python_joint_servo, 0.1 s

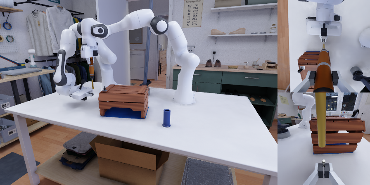R joints -27 32 11 137 60 84 13, 420 -270 94, -18 98 -11, 98 18 0, 2. L joints 56 29 6 77 -3 72 -15, 413 -256 336, 1 -2 -100, -97 -23 -1, 31. Camera 1372 522 468, -88 -37 -29, -39 92 -1
right.servo_j([-0.472, 0.552, 0.190, 2.398, 1.047, 1.470, 0.225])
right.gripper.move(0.002)
left.servo_j([0.974, 0.511, 0.101, 1.347, -0.050, 1.264, -0.261])
left.gripper.move(0.031)

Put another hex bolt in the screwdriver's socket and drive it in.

right.gripper.move(0.003)
left.servo_j([0.973, 0.527, 0.101, 1.364, -0.053, 1.224, -0.260])
left.gripper.move(0.000)
